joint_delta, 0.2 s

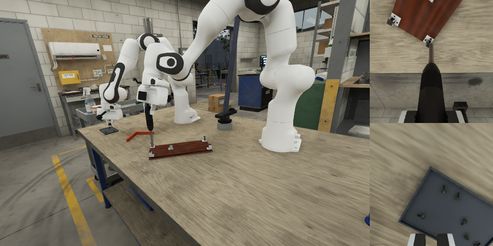R joints -10 27 -15 130 29 23 101, 539 -597 819, 8 5 -100, 49 -87 0, 12. L joints 28 12 10 121 -20 36 53, 545 -9 995, 27 -1 -96, 1 100 0, 28. Camera 923 667 1168, -62 -72 -30, -74 67 -7

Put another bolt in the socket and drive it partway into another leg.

R496549469446463524531500 L500499500500501501499472
